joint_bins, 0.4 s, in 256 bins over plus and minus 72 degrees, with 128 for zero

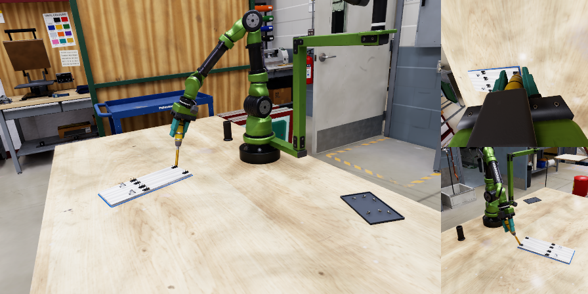R joints -7 -5 -34 140 1 23 41, 303 -140 127, 40 -12 -91, -91 -20 -38, 33. Camera 621 1013 473, -38 -86 -33, -90 43 -8

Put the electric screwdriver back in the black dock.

130 124 130 127 123 133 131 0
